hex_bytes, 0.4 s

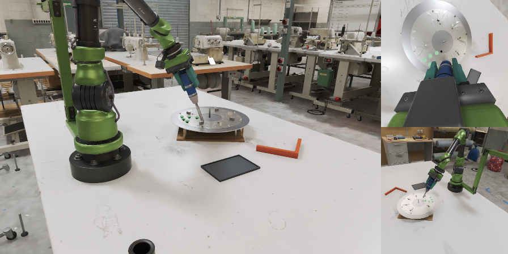R 1 212 998, 46 88 15, 84 -37 -39, 38. Camera 401, 0 35 94, 100 -1 0

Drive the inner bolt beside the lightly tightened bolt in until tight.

81486580F8767F882CFEA
